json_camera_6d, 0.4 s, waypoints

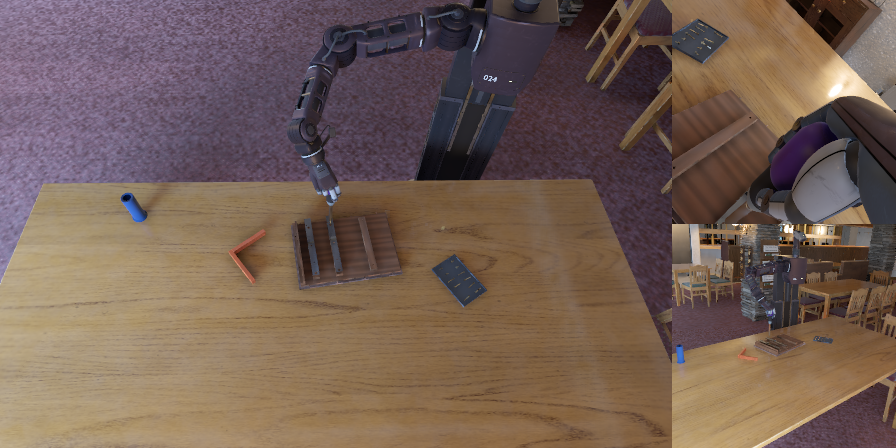R -10 -94 1199, 14 45 88, 44 77 -46, 21, tips 13 23 104, 19 54 105, 5 59 105, -8 36 47, -18 35 43. Base. Camera 1180, 2 -52 -85
{"arm": {"position": [-0.010, -0.094, 1.199], "rotation": [0.889, -0.450, 0.086, 0.436, 0.774, -0.459], "gripper": 0.021, "thumb": [0.013, 0.023, 0.104], "index": [0.019, 0.054, 0.105], "middle": [0.005, 0.059, 0.105], "ring": [-0.008, 0.036, 0.047], "little": [-0.018, 0.035, 0.043]}, "base": [0.000, 0.000, 0.000]}

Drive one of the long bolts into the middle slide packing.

{"arm": {"position": [-0.010, -0.091, 1.202], "rotation": [0.889, -0.450, 0.086, 0.436, 0.774, -0.459], "gripper": 0.006, "thumb": [0.014, 0.037, 0.100], "index": [0.019, 0.048, 0.103], "middle": [0.005, 0.051, 0.102], "ring": [-0.008, 0.036, 0.047], "little": [-0.018, 0.035, 0.043]}, "base": [0.000, 0.000, 0.000]}
